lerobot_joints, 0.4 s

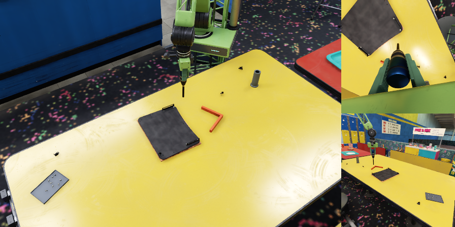R joints -8 24 125 0 31 71, 656 81 1012, 0 0 -100, -90 -44 0, 36. Torso joints 630. Base. Camera 1731 430 1971, -63 -25 -73, -34 94 -3
{"j1.pos": -7.7, "j2.pos": 23.9, "j3.pos": 124.7, "j4.pos": 0.0, "j5.pos": 31.3, "j6.pos": 71.4, "grip.pos": 34, "t1.pos": 630.0, "forward.pos": 0.0, "left.pos": 0.0, "turn_left.pos": 0.0}

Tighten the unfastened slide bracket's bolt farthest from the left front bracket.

{"j1.pos": -3.5, "j2.pos": 27.1, "j3.pos": 126.9, "j4.pos": 0.5, "j5.pos": 25.9, "j6.pos": 51.8, "grip.pos": 25, "t1.pos": 630.2, "forward.pos": 0.0, "left.pos": 0.0, "turn_left.pos": 0.0}
